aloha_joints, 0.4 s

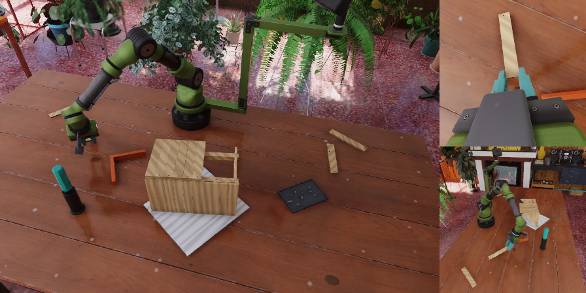R joints 17 40 -22 95 -31 68 99, 302 -305 59, -38 -24 -90, -55 83 1, 27. Camera 1028 377 887, -70 -17 -70, -25 97 2
[0.296, 0.697, -0.391, 1.653, -0.547, 1.193, 1.726, 0.29]

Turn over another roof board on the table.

[0.652, 0.647, -0.147, 1.781, -0.123, 0.850, 1.477, 0.40]
